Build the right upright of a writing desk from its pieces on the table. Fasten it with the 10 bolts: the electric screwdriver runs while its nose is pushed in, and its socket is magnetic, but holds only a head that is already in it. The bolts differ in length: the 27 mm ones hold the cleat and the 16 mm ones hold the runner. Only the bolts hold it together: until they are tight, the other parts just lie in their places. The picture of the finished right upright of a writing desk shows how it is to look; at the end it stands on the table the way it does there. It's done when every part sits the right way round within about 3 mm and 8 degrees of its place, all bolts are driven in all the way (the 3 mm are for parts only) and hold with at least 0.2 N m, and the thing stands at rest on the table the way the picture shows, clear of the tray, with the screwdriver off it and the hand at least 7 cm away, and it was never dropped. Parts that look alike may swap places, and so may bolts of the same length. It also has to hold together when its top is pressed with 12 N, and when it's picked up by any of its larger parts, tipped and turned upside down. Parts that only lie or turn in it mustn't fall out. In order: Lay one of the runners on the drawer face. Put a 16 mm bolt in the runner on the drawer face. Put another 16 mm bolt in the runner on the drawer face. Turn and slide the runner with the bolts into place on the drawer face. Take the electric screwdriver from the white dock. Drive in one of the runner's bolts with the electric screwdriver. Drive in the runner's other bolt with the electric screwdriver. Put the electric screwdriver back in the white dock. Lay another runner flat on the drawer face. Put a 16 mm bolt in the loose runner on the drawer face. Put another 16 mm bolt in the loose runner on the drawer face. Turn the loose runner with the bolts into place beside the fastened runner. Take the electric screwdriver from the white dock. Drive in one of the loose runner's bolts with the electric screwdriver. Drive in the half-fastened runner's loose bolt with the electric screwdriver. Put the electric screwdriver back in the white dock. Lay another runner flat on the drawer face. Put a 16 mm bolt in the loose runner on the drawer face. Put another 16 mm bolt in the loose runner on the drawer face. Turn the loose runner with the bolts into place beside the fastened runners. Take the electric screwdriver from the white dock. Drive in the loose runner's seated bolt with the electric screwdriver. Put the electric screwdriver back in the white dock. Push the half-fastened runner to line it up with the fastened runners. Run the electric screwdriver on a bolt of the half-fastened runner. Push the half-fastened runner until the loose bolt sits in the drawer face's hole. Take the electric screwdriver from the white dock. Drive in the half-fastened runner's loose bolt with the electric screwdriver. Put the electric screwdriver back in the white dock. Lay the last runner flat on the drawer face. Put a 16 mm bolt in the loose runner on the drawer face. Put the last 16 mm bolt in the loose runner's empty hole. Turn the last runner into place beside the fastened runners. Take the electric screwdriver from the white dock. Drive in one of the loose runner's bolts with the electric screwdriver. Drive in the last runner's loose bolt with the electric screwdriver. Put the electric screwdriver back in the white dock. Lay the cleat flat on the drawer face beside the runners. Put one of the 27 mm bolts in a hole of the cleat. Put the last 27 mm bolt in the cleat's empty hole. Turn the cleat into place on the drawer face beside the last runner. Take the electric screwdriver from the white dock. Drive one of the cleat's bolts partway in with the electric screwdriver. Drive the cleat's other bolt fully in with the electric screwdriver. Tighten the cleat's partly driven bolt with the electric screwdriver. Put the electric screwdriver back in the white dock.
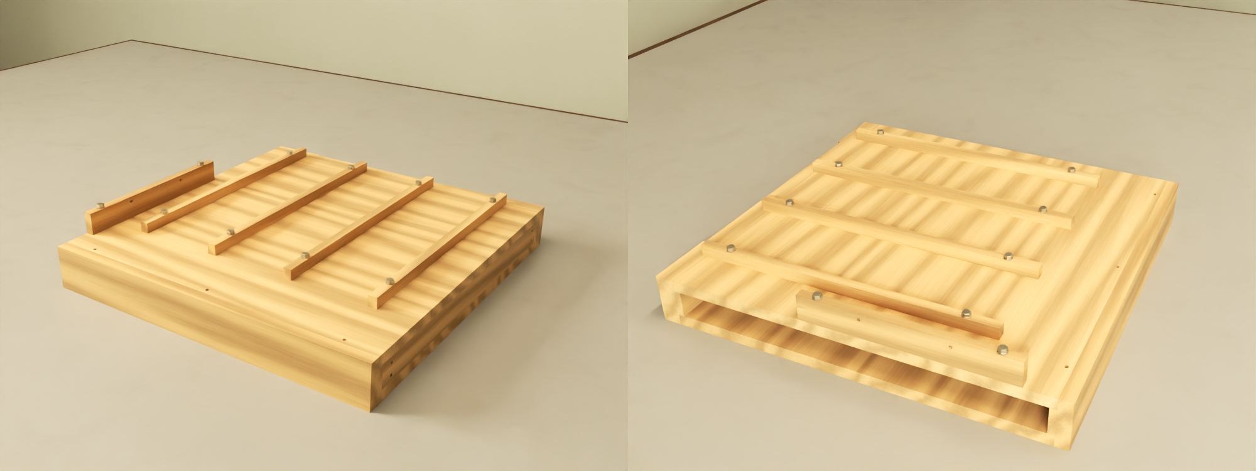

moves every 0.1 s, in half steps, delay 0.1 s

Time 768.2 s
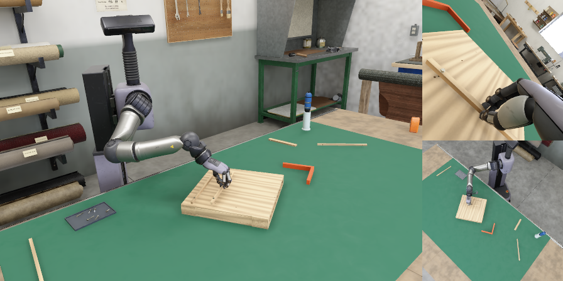C522 R506649515510599504591492460000t513533604i520545605m505546605r492535551e407619536

hold
hold
hold
hold
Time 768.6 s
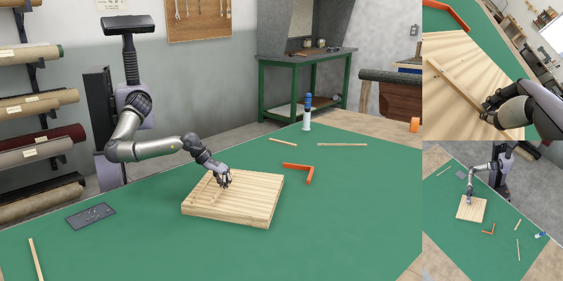C522 R506649515510599504591492459000t513533604i520545605m505546605r492535551e407619536

hold
hold
hold
Rt501504498
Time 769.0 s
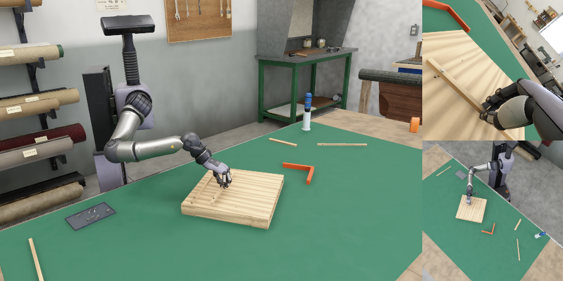C522 R506649515510599504591492459000t513533604i520545605m505546605r492535551e407619536

hold
Rt501503499
hold
hold
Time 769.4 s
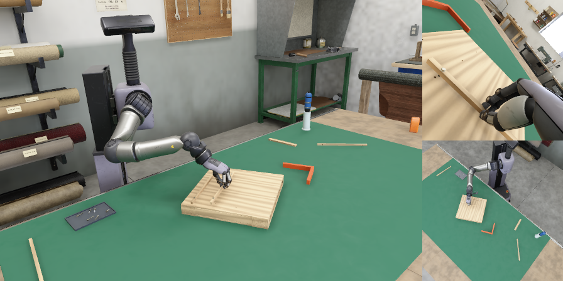C522 R506649515510599504591492459000t514533604i520545605m505546605r492535551e407619536

hold
hold
Rt500504499
hold
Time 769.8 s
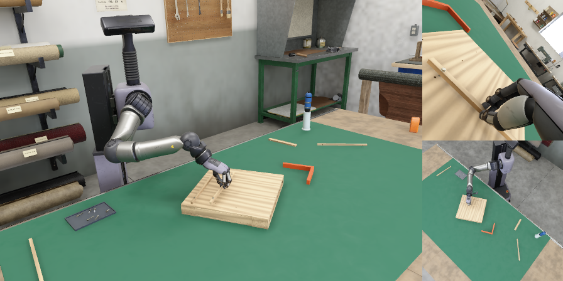C522 R506649515510599504591492459000t514532604i520545605m505546605r492535551e407619536

hold
hold
hold
hold
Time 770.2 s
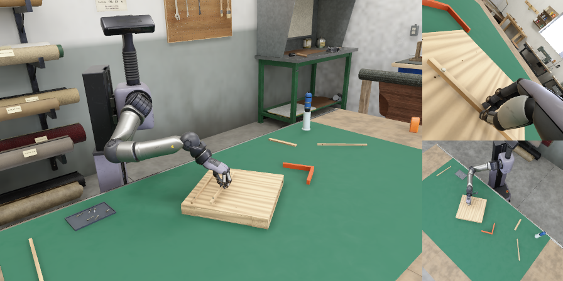C522 R506649515510599504591492459000t514533604i520545605m505546605r492535551e407619536

hold
hold
hold
hold
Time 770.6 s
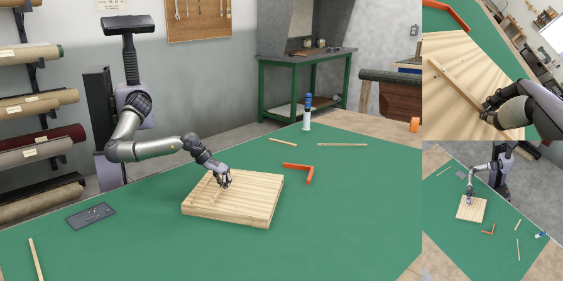C522 R506649515510599504591492459000t514533604i520545605m505546605r492535551e407619536

hold
hold
hold
hold
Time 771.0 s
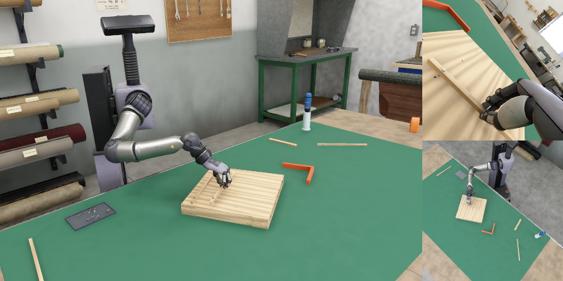C522 R506649515510599504591492459000t514533604i520545605m505546605r492535551e407619536

hold
hold
hold
hold
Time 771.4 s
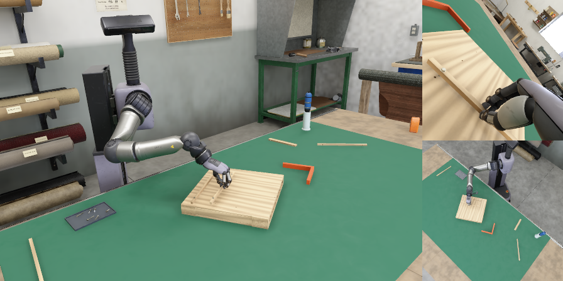C522 R506649515510599504591492459000t514533604i520545605m505546605r492535551e407619536

hold
hold
hold
hold
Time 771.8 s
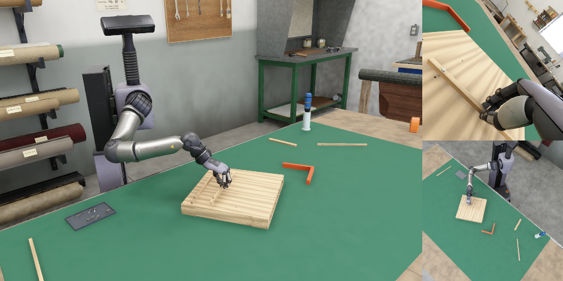C522 R506649515510599504591492459000t514533604i520545605m505546605r492535551e407619536

hold
hold
hold
hold
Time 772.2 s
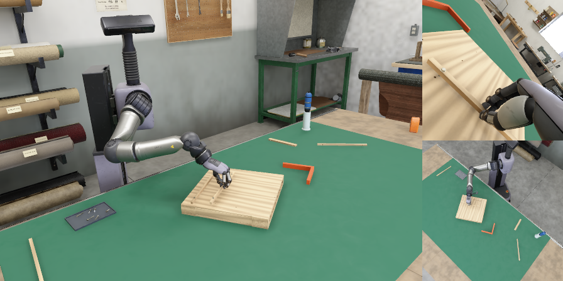C522 R506649515510599504591492459000t514533604i520545605m505546605r492535551e407619536

hold
hold
hold
hold
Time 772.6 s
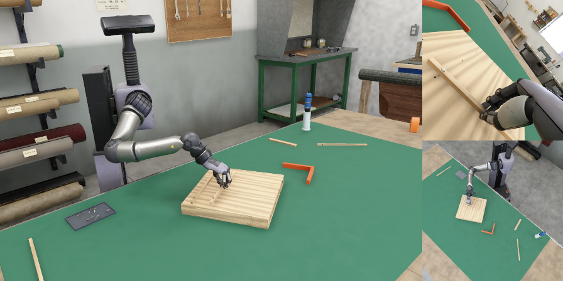C522 R506649515510599504591492459000t514533604i520545605m505546605r492535551e407619536

hold
hold
hold
R501500503500498500500t500502499i500498499
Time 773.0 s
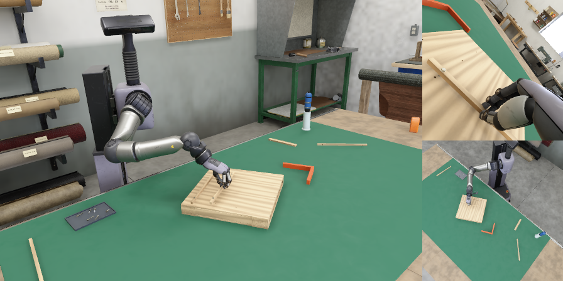C522 R506649515510599504591492459000t514533604i520545605m505546605r492535551e407619536

R501504503500496500500m500499500
R504508502
R504512502500496500500t500502500i500499500r500500501
R502514501
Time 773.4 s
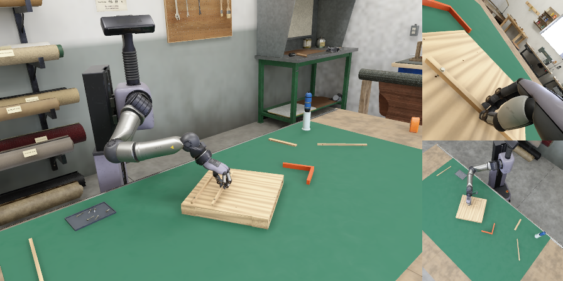C522 R506649516510599505592492461000t513532604i520544605m506546605r492535551e407619536

R501514503t500501500
R499514502t499501500
Rr500499501
hold
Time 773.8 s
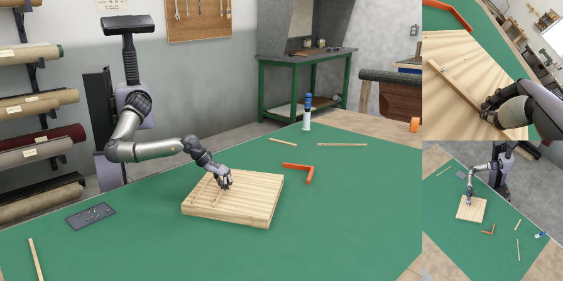C522 R507651516511599505592492462000t513533604i520544605m506546605r492535552e408619536

hold
R502508501499500502500
hold
hold
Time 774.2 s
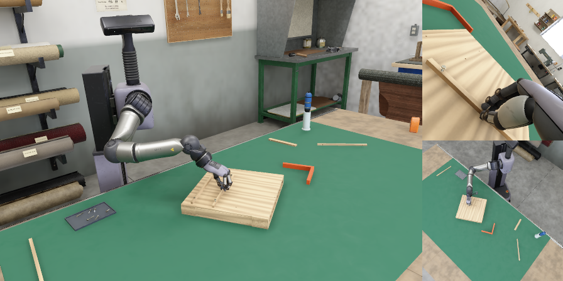C522 R507651516511599505592492462000t512533605i520543605m506546605r492534553e407620536

R499506502
hold
hold
hold
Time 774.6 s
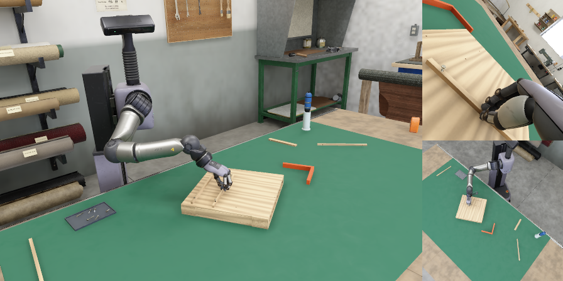C522 R507651516511599504592492462000t512532605i520542605m506545605r492534553e407619536

hold
Rr500500501
hold
hold
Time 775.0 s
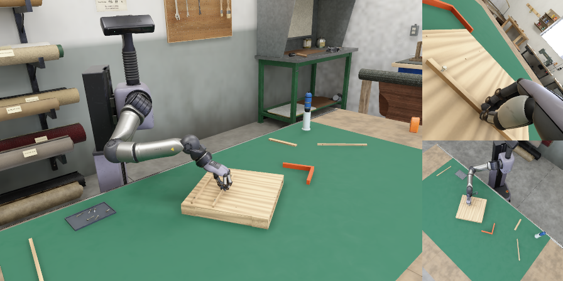C522 R507651516511599504592492462000t512533605i520543605m506545605r492534553e407619536

hold
hold
hold
hold
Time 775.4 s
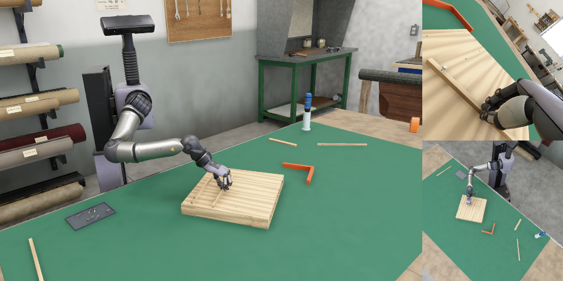C522 R507651516511599504592492462000t512533605i520542605m506545605r492534554e407620536

hold
hold
hold
hold
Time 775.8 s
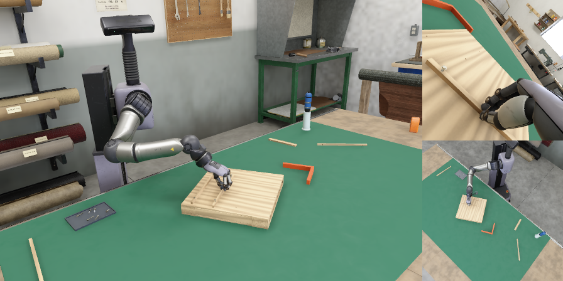C522 R507651516511599504592492462000t512533605i520543605m506545605r492534554e407620536

hold
hold
hold
hold
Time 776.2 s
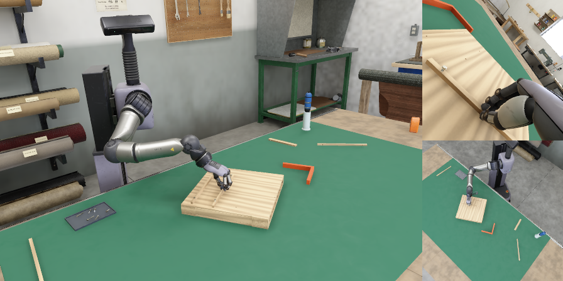C522 R507651516511599504592492462000t512533605i520543605m506545605r492534554e407620536

hold
hold
hold
R498506504
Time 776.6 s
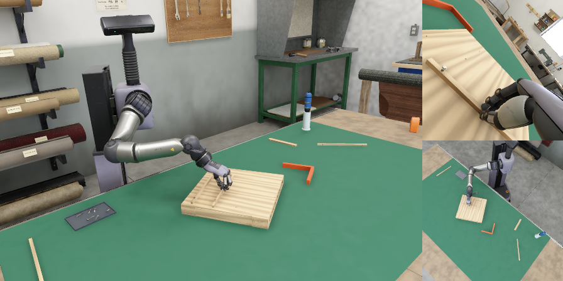C522 R507651516511599504592492462000t512533605i520542605m506545605r492534554e407620536

hold
hold
hold
hold
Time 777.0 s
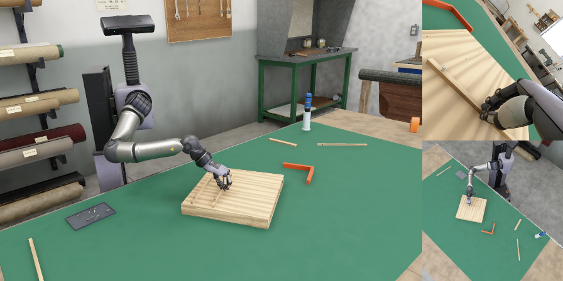C522 R507651516511599504592491462000t512533605i520543605m506546605r492534554e407620536

hold
hold
hold
hold
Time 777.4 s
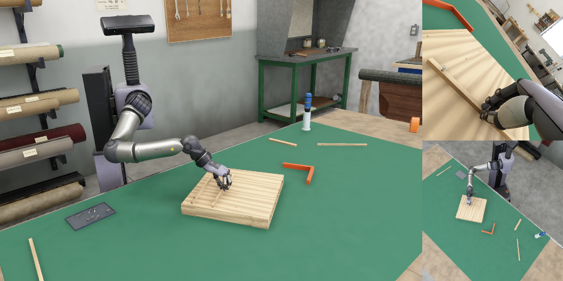C522 R506651516511599504592492462000t512533605i520542605m506545605r492534554e407620536

hold
hold
hold
hold
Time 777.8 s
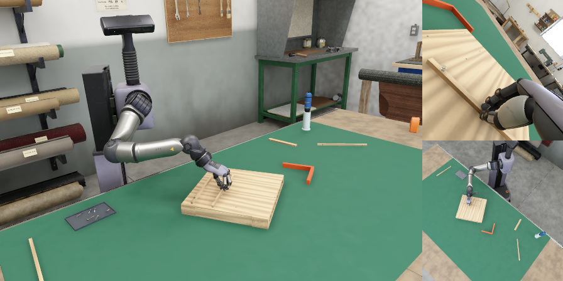C522 R506651516511599504592492462000t512532605i520542605m506546605r492534554e407620536

hold
hold
hold
hold
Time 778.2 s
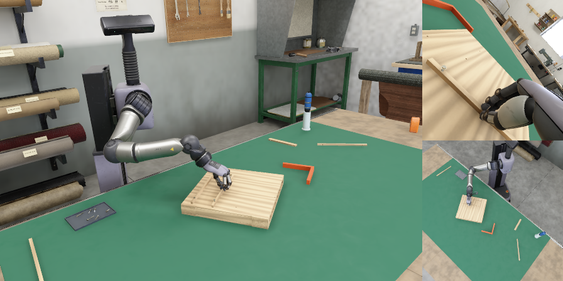C522 R506651516511599504592492462000t512533605i520542605m506545605r492534554e407620536

hold
hold
hold
hold
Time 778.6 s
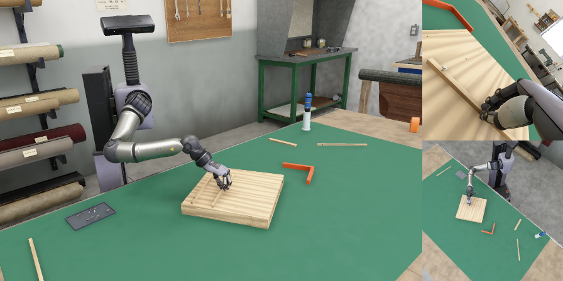C522 R506651516511599504592492462000t512533605i520543605m506545605r492534554e407620536

hold
hold
hold
hold
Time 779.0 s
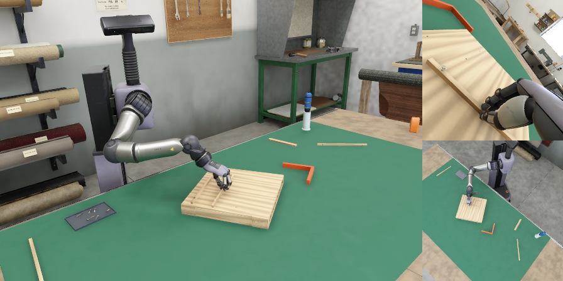C522 R506651516511599504592492462000t512533605i520543605m506545605r492534554e407620536

hold
hold
hold
hold
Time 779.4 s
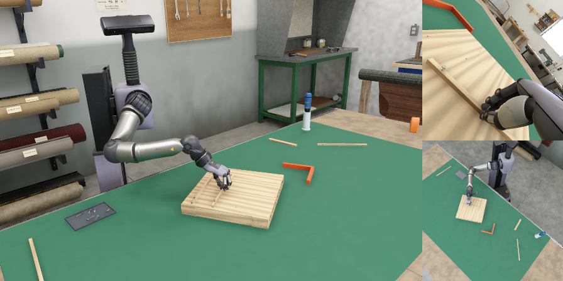C522 R506651516511599504592492462000t512533605i520542605m506545605r492534554e407620536

hold
R499508502500498500500
hold
hold
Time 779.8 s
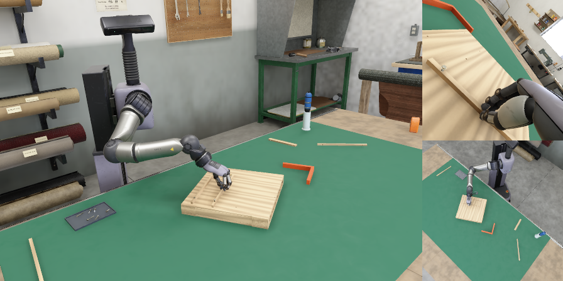C522 R506651516511599504592492462000t512533605i520543605m506545605r492534554e407620536

hold
R501508503501500503500
hold
hold
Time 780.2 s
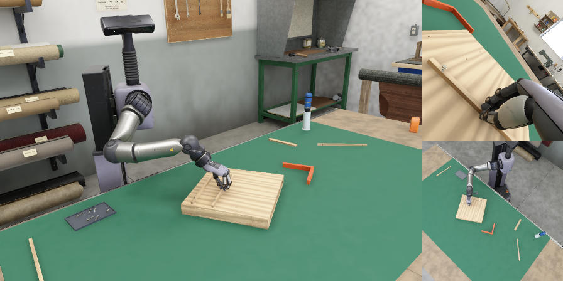C522 R506651516511599504592491463000t512532605i520543605m506546605r492534554e407620536

hold
hold
hold
hold
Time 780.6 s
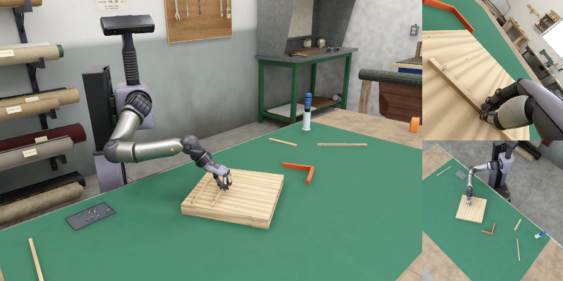C522 R506651516511599504592492463000t512532605i520542605m506546605r492534554e407620536

hold
hold
hold
hold
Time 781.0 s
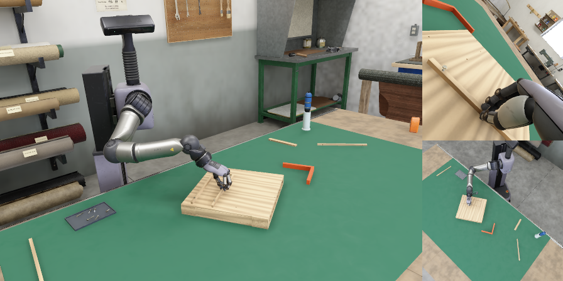C522 R506651516511599504592492463000t512532605i520542605m506546605r492534554e407620536

hold
hold
hold
hold
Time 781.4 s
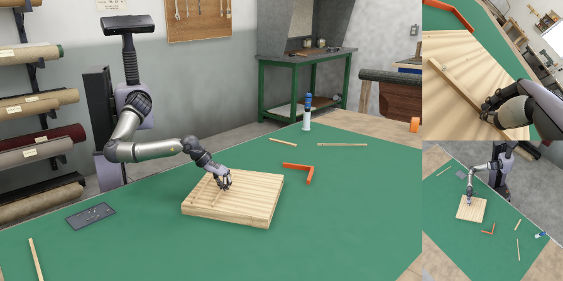C522 R506651516511599504592492463000t512532605i520542605m506546605r492534554e407620536

hold
hold
hold
hold
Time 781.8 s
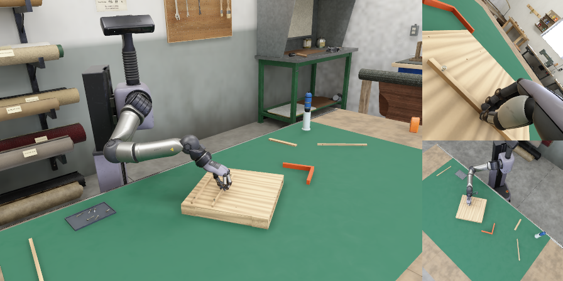C522 R506651516511599504592492463000t512532605i520542605m506546605r492534554e407620536

hold
hold
hold
hold
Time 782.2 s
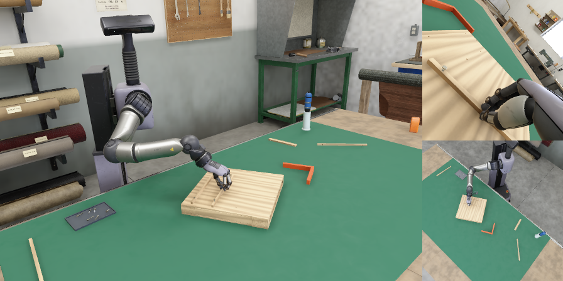C522 R506651516511599504592492463000t512532605i520543605m506546605r492534554e407620536

hold
hold
hold
Rt500503499i500499500m500498500r500500499
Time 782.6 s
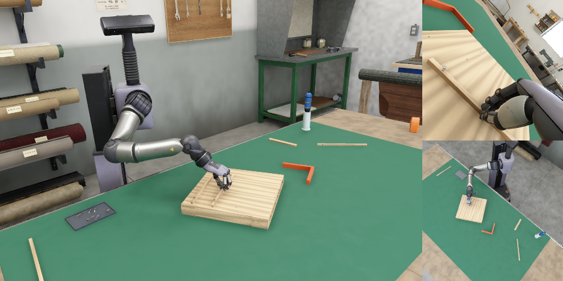C522 R506651516511599504592492463000t512532605i520543605m506545605r492534554e407620536

hold
Rt500503499
Rr500501499
Rt500501500i500502500m500500499r500501500
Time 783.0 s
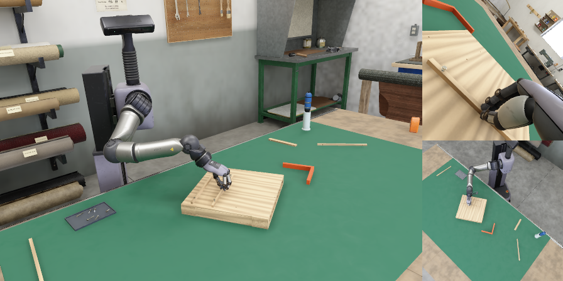C522 R506651516511599504592492463000t512534604i520542605m506545605r492534553e407620536

Rt500499500m500501500r500500501
Rt500496500i501505500m500503500
Ri500505500r500499502
hold
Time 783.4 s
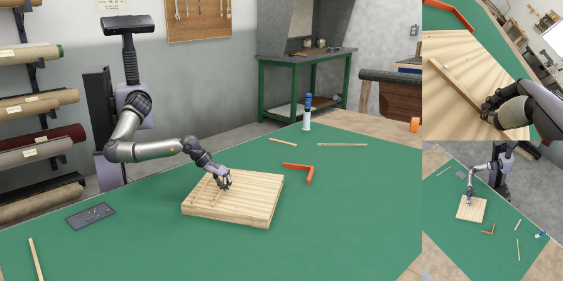C522 R506652516511599505592492463000t512533604i520543604m506546605r492534553e407620536

Rm500502500
R499504502t501498501i500505502m500502500
Ri500504501
Rt501494501i500507501m499504500
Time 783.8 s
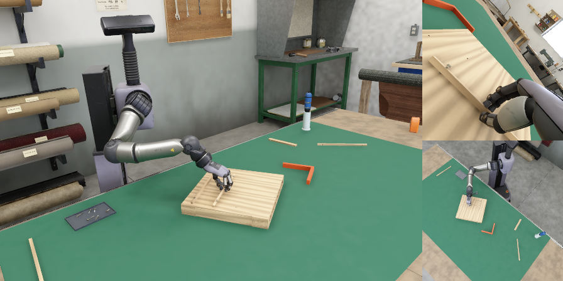C522 R507652516510599505592492463006t512530604i520548605m506550606r492533555e407620536

Rt501493501i500505500
Rt500492501i500502500m500502500r500500501
Rt500492501
Rt500492501
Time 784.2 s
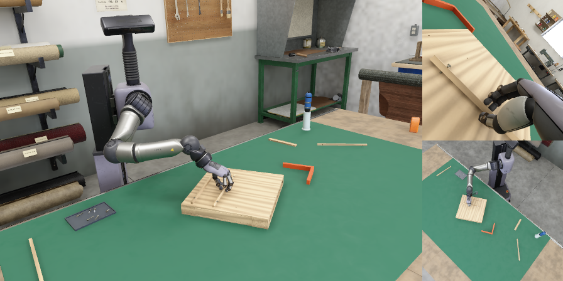C522 R506652516510599505592492463013t513529604i520555606m505554606r492533555e407620536

Rt500492501
hold
hold
hold
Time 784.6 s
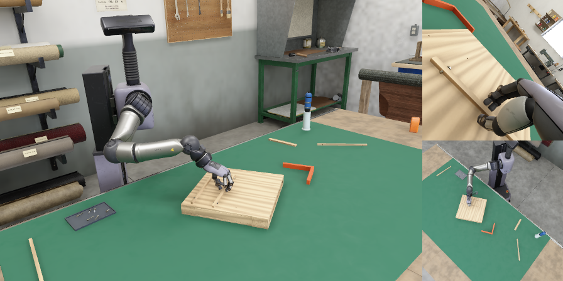C522 R506652516510599505592492463016t513525604i520554606m506553605r492533556e407620536

Rt499494501
hold
R499500502
R499492502
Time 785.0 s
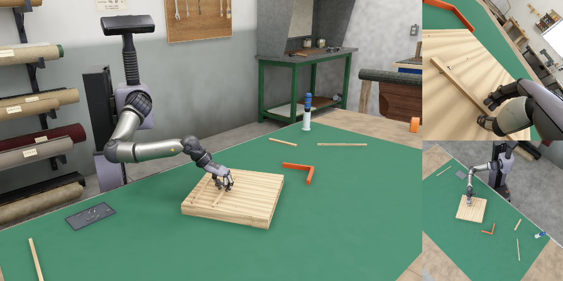C522 R506652516510599505592492463016t513525604i520554606m506553605r492533556e407620536

R501480503t499495501
R501470503
R500466504t500503500
R498474504t500505500
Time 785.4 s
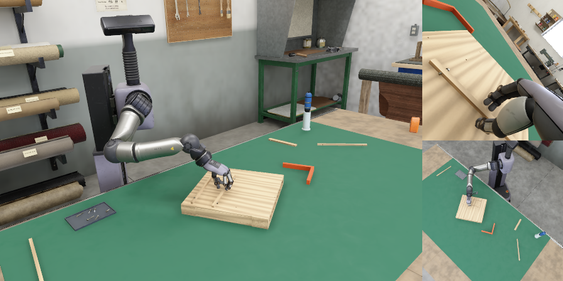C522 R506650516510599505592492463021t512520605i520554606m506553605r492533556e407619536

hold
hold
hold
hold
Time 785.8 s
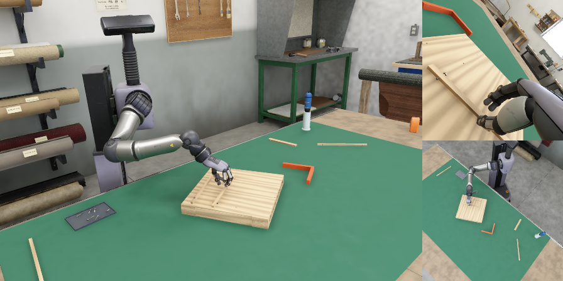C522 R506647516510599505592492463016t512525605i520554606m506553605r492533556e407619535

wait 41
R508500515
R515500532500498500500
R524500550
R528500561
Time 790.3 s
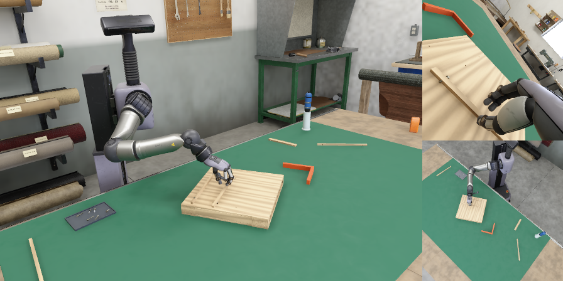C522 R507647519510599505593492463016t512525605i520554606m506553605r492533556e408618535

R528502564500498500500e520494496
R527504563
R522510549500498500500
R513520531
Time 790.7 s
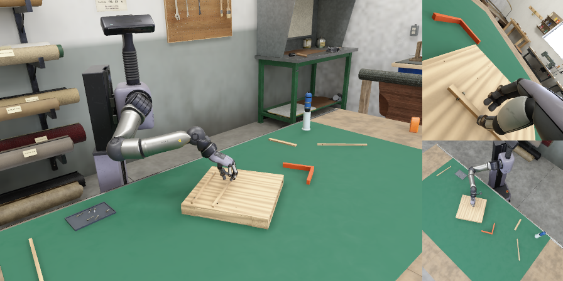C522 R512647528510599505593492464016t512525605i520554606m506553605r492533556e411617535

R507522517
R503522508
R502514505
hold
